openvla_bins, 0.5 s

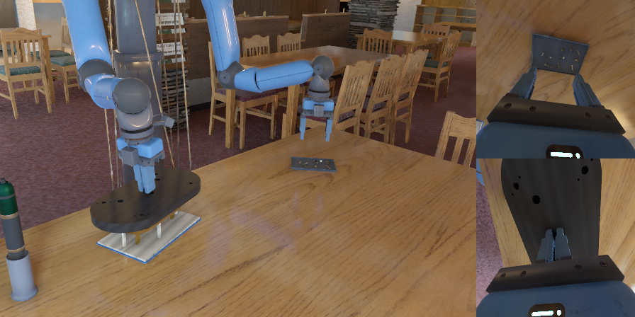R -214 63 1011, 4 87 48, 88 20 -43, 8. L 252 -74 1419, -3 93 37, 100 6 -7, 72. Base. Camera 573, 3 -92 -38

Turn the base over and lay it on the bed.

128 132 131 129 128 129 1 128 128 128 128 128 128 195 128 128 128
